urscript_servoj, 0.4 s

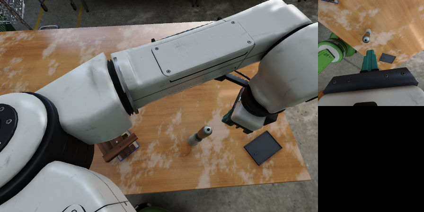R joints -74 81 94 122 -80 -92 53, 664 78 330, 0 -1 -100, 98 -20 0, 0. Torso joints 570. Base. Head 20 68. Camera 496 215 705, 35 13 -93, 34 -94 0
servoj([-1.2983, 1.4093, 1.6339, 2.1358, -1.4011, -1.6067, 0.9311])
rq_move(255)
set_torso([0.570])
set_base([0.000, 0.000, 0.0000])
set_head([0.3493, 1.1884])

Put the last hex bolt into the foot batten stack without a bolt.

servoj([-1.2267, 1.3750, 1.6991, 2.1274, -1.3388, -1.5707, 1.0919])
